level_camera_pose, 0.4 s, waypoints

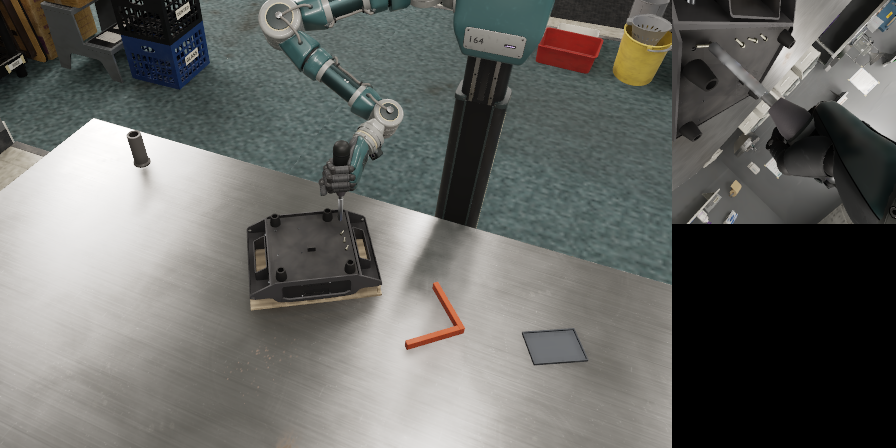R -44 802 920, -96 13 -24, 27 29 -92, 0, tips 37 64 103, 19 34 73, 6 33 74, -9 29 71, -21 27 70. Base. Camera 1010, 0 71 70, 100 -1 0
R489700480404513476527529408000t500500500i500500500m500500500r500500500l500500500 B500500500

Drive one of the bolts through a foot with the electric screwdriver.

R489700483401513502502529404000t497510493i500509479m499507477r498510475l498512475
